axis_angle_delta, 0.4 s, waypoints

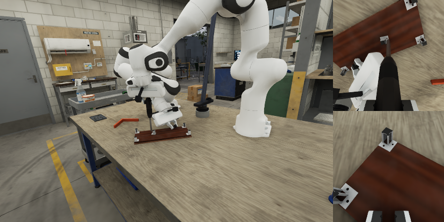R 322 26 791, 0 70 -72, 100 0 0, 14. L 457 -20 966, -21 -13 -97, 51 -86 0, 28. Camera 923 667 1168, -62 -72 -30, -74 67 -7

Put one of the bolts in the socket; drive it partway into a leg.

right position: 0.0 -0.1 -0.4; rotation: -0.80 0.54 -0.27 0.3; gripper: 1.4
left position: 0.1 0.1 -0.6; rotation: 0.22 0.97 -0.03 1.4; gripper: 0.0
